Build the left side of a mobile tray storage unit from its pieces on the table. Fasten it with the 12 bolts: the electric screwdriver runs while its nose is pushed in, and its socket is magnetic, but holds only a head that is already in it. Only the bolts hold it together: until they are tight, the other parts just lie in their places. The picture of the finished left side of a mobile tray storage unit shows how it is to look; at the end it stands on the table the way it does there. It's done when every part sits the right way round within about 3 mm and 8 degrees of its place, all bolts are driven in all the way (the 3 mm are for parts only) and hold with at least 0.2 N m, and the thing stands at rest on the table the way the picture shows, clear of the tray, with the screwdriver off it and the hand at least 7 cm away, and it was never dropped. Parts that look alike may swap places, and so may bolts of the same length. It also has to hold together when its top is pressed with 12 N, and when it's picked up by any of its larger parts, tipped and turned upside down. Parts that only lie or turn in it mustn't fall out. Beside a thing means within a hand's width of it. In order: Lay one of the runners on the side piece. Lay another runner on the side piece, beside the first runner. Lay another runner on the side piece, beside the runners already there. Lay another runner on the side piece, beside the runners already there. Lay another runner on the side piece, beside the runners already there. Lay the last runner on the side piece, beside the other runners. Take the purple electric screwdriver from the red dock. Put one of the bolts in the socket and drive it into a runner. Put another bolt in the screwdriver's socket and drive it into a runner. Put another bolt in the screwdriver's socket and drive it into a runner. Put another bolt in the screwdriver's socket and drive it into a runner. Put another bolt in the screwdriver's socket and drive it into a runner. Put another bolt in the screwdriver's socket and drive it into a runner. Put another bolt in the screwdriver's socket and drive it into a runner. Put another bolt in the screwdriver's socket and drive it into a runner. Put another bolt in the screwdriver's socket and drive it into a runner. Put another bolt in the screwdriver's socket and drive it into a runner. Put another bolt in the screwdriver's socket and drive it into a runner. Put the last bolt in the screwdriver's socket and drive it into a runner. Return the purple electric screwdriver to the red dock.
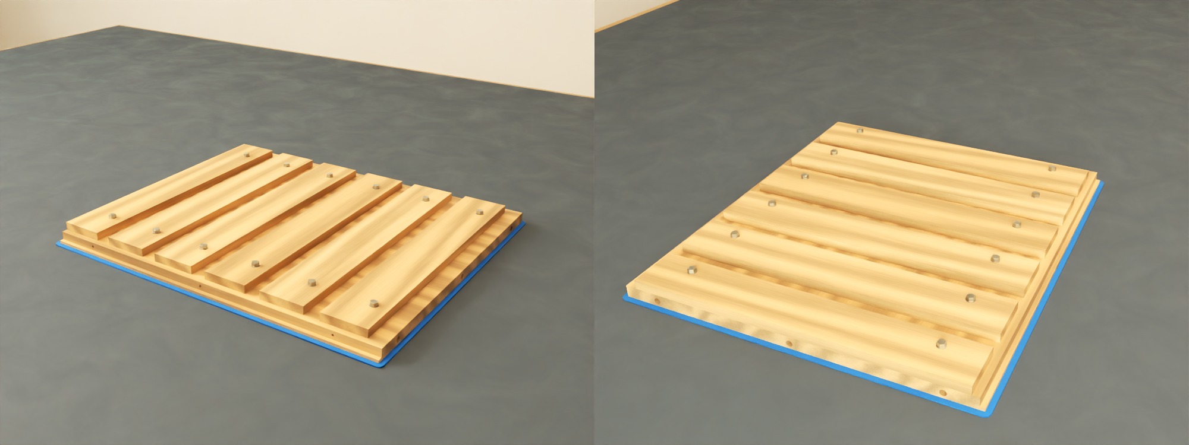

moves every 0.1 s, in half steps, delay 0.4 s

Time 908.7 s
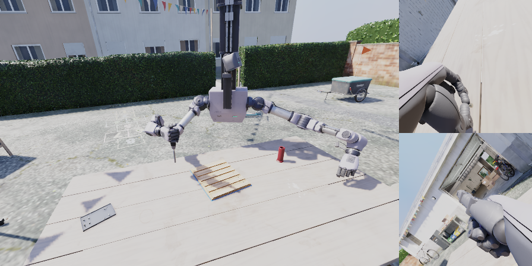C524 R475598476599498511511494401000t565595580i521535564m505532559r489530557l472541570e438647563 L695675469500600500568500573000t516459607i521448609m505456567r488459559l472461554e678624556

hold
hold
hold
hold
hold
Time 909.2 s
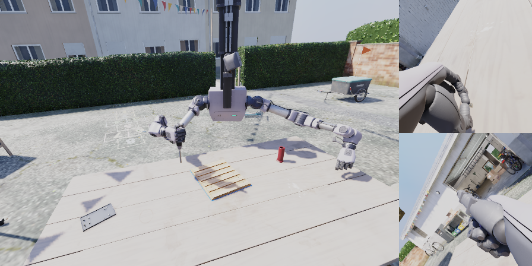C524 R479598475599498515514494401000t565595580i521535564m505532559r489530557l472541570e439647561 L700675476501600500565500576000t516459607i521448609m505456567r488459559l472461554e679624564

Lt501497499
hold
hold
hold
hold
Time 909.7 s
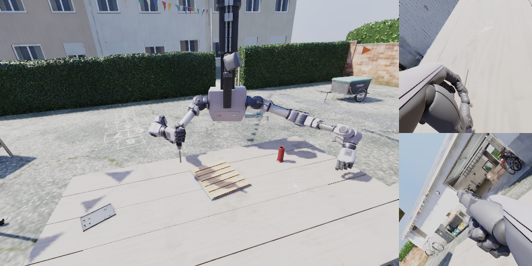C524 R479598476599498515514494401000t565595580i521535564m505532559r489530557l472541570e439647561 L700675477501600500565500576000t516459608i521448609m505456567r488459559l472461554e679624564

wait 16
L499500498
R504500499 L489500493500500502500
R511500498500498502500 L479500485499498506500
R515498499500496502500 L462500472498496510500
R515498499 L445498462497496512500
R520498501500496500500 L429494452496496516500
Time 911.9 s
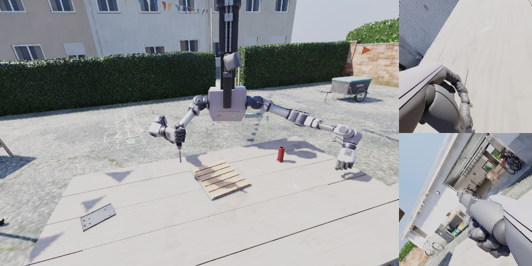C524 R479598476599498515514494401000t565595580i521535564m505532559r489530557l472541570e439647561 L699675476500600500565500576000t516459608i521448609m505456567r488459559l472461554e679625563

R529498501500494500500 L419490445496494517500
R537496501500492502500 L413484442495494519500
R539496501500492502500 L415480444496494517500
R543498500500492502500 L416476449496496517500
R549500502500490502500 L413472450496496517500
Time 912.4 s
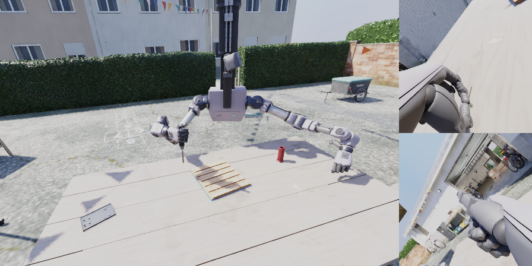C524 R486598476598498519519494402000t565595580i521535564m505532559r489530557l472541570e443648559 L681673465487599497561511579000t516459608i521448609m505456567r488459559l472461554e674631558

R551498500500490502500 L413466452495496519500
R551496500500490502500 L413462452495496519500
R549496500500490502500 L417460453496498517500
R549498502500490502500 L421458454494498517500
R551498502500490500500 L418452457494498517500
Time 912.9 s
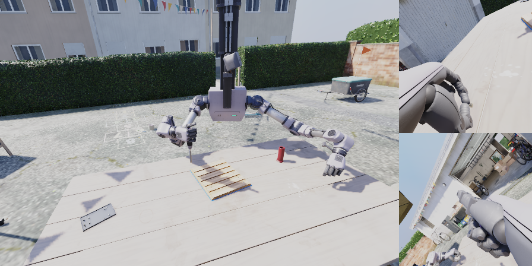C524 R496598476596498527526494404000t565595580i521535564m505532559r489530557l472541570e452651553 L660667453473596493556521580000t516459608i521448609m505456567r488459559l472461554e666638551

R551496500500490500500 L419448462496498517500
R553496501500490502500 L416444465495498519500
R552496498500490502500 L415442467495498519500
R551496500500490502500 L416442471496498517500
R549498500500490502500 L422438475496500516500
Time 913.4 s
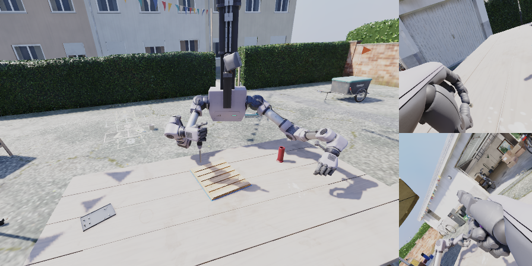C524 R509597477593498535535494407000t565595580i521535564m505532559r489530557l472541570e464652547 L638655442458590489550533580000t516459608i521448609m505456567r488459559l472461554e656641542

R551498500500490502500 L423434477496500517500
R552498498500490502500 L425430480496500517500
R553498501500490502500 L422428483496500517500
R549498500500490502500 L423424487496502517500
R543500500500492502500 L426424490496502517500
